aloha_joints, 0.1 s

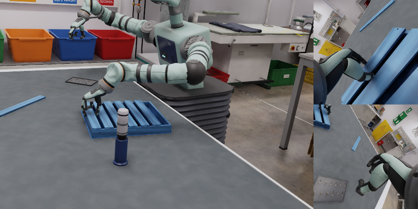R joints 77 85 -34 115 113 -88 52, 537 -250 229, 0 0 -100, 91 42 1, 29, tips 13 11 91, 13 68 92, 5 37 62. L joints 70 74 -58 99 78 -60 48, 627 279 40, 3 4 -100, -96 29 -2, 17, tips 13 -19 105, 13 -60 106, 5 -38 53. Torso joints 131. Base. Camera 1020 1501 567, -46 -82 -35, -88 46 9
[1.230, 1.286, -1.004, 1.732, 1.370, -1.041, 0.845, 0.21, 0.013, -0.019, 0.105, 0.013, -0.060, 0.106, 0.005, -0.038, 0.053, 1.338, 1.489, -0.598, 2.005, 1.977, -1.535, 0.914, 0.36, 0.013, 0.011, 0.091, 0.013, 0.068, 0.092, 0.005, 0.037, 0.062, 0.131, 0.000, 0.000, 0.000]

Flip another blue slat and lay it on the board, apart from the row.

[1.232, 1.284, -1.004, 1.728, 1.371, -1.041, 0.841, 0.25, 0.013, -0.017, 0.105, 0.013, -0.062, 0.106, 0.005, -0.038, 0.053, 1.338, 1.490, -0.598, 2.005, 1.977, -1.535, 0.914, 0.36, 0.013, 0.011, 0.091, 0.013, 0.068, 0.092, 0.005, 0.037, 0.062, 0.131, 0.000, 0.000, 0.000]
